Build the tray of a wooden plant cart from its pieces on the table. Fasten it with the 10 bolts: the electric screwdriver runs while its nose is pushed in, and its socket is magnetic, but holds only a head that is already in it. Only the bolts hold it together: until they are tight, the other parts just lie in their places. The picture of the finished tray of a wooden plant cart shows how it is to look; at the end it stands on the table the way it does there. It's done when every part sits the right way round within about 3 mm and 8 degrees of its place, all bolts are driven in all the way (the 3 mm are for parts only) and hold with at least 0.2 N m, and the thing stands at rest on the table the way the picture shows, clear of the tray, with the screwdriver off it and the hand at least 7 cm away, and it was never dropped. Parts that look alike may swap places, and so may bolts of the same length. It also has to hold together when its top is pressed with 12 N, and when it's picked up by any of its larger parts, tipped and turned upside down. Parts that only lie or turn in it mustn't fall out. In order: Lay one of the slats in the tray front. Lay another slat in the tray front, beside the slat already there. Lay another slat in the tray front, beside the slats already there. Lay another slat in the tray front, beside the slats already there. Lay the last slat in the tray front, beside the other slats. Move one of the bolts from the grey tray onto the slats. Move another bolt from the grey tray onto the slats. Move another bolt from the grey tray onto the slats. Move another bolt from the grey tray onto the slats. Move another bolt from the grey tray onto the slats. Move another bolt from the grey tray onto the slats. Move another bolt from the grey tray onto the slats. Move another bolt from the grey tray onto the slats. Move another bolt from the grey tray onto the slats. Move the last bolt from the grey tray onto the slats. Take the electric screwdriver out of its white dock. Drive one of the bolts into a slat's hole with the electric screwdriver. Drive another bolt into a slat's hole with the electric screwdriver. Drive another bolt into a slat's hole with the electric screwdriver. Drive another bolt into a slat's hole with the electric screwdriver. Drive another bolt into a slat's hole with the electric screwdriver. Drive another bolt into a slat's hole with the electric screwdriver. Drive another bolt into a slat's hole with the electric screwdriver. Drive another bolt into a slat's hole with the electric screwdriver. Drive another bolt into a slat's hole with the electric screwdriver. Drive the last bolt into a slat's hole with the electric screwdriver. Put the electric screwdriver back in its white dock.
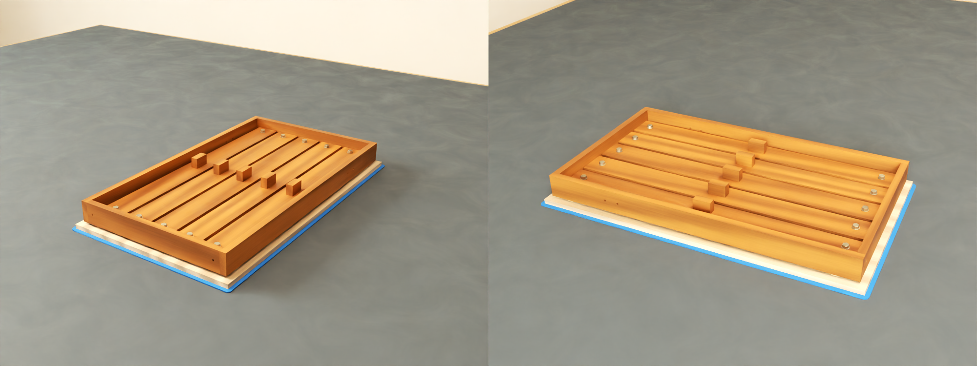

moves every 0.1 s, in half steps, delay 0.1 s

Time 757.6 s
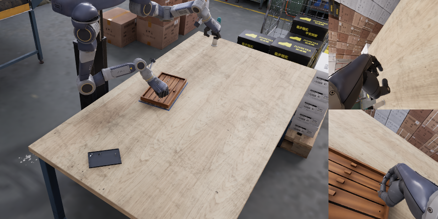C538 R512767617511598516591496458000t518539606i519551608m507545566r490542559l479541554e411737592 L585709696504591541406489533013t518473606i517433607m507457574r490460566l479461559e514693738

R493524511
R496526505
R498522501
R497516499
R498510497
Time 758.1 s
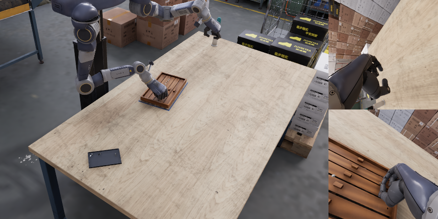C538 R511773620511598517592496460000t518539606i519551608m507545566r490542559l479541554e409736592 L585709696504591541406489533013t518473606i517433607m507457574r490460566l479461559e514693738

R496506498
R497502499
hold
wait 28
Rt500502499i500498499
Rt500501500i500499500
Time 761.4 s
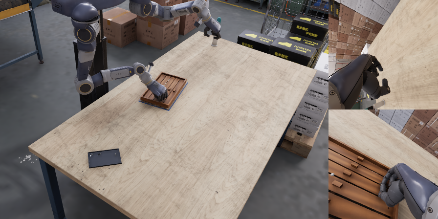C538 R511774620511598517592496460000t518539606i519551608m507545566r490542559l479541554e408736592 L585709696504591541406489533013t518473606i517433607m507457574r490460566l479461559e514693738

Rt500499500i500501500
Rt500497500i500503500
Rt500495500i499505500
Rt500490501i498512500m500499503r500499503l500499502
Rt499489501i498514500m500499505r500499505l500499504
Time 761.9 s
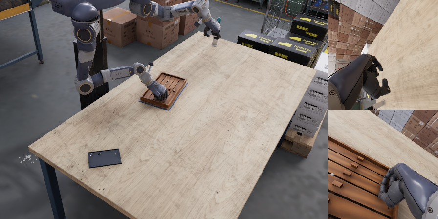C538 R511774620511598517592496460000t518536606i519554608m507545566r490542559l479541554e408736592 L585709696504591541406489533013t518473606i517433607m507457574r490460566l479461559e514693738

Rt500492501m500500506r500499505l500499504
Rt500497499m500500505r500500504l500499503
Rl500500502
Rm500500502
hold
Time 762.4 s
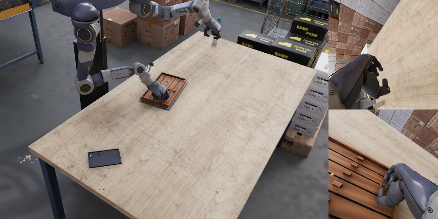C538 R511774620511598517592496460014t518527606i517568608m507544573r490541565l479539559e408736592 L585709696504591541406489533013t518473606i517433607m507457574r490460566l479461559e514693738

hold
hold
hold
Rr500499501
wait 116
R497496499
R497486499
R497474499t500505500i501495500
R500458500
R502446492500498500500i501495500
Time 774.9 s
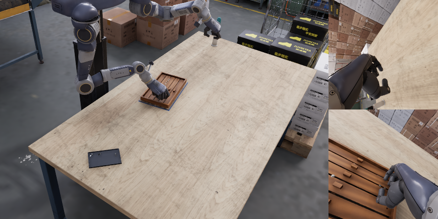C538 R511772620511598517592496460013t518527606i517567608m507544574r490540566l479539559e409736592 L585709696504591541406489533013t518473606i517433607m507457574r490460566l479461559e514693738

R509446469497494499500i500496500
R516456443497490499500
R522472422496486500500t500501500
R520482409496484500500t500499500i501497499
R513486402496484498500t500504498i501494497m500500498r500501498l500500499
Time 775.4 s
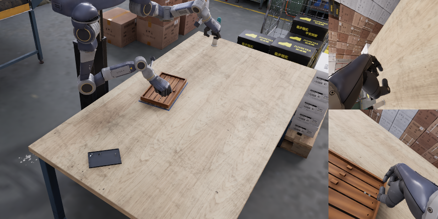C538 R515760608510598515594496467005t518532606i518561608m507544574r490540566l479539559e412737593 L585709696504591541406489533013t518473606i517433607m507457574r490460566l479461559e514693738

R507490399496484498500t500499500i500500499m499500500r500500499l501500500
R501492400494484499500t500501501l500500501
R495492402494484499500t500500501r500500501
R488492403494484499500i500502501m500500501
R483496402494484499500
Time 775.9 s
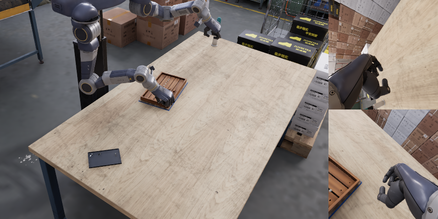C538 R517757581509599513598494482004t518533607i518560607m506544574r490540565l479539560e416737594 L585709696504591541406489533013t518473606i517433607m507457574r490460566l479461559e514693738

R476498402496484498500
R470500403495484496500
R463502405493484497500
R458504408494484499500
R453506411496484498500
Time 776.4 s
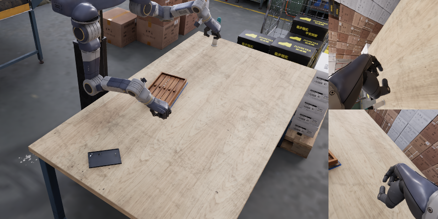C538 R510757555509599510600491497004t518534606i518561608m506544574r490540566l479539560e423737591 L585709696504591541406489533013t518473606i517433607m507457574r490460566l479461559e514693738

R448508414496484498500
R441512419496484498500
R436514422496484498500
R431514425494484499500
R429516429494484499500
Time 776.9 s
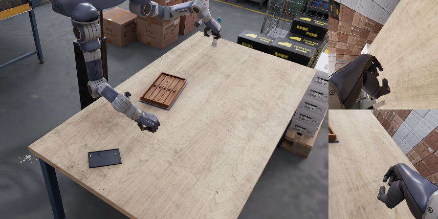C538 R496760531510599508599489512004t518534606i518561608m506544574r490540566l479539560e429735583 L585709696504591541406489533013t518473606i517433607m507457574r490460566l479461559e514693738

R425518434496484498500
R419520440496484498500
R416524446496484498500
R419526454496486498500
R426526462496488498500
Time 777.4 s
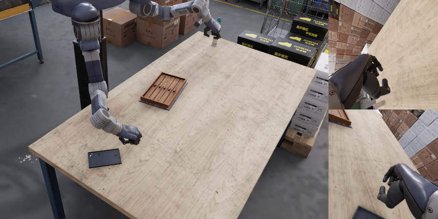C538 R475765514512599506595487528004t518534606i518561608m506544574r490540566l479539560e430733572 L585709696504591541406489533013t518473606i517433607m507457574r490460566l479461559e514693738

R437522471497488499500
R452516481499492498500
R469510489500496500500
R485504495498498501500
hold
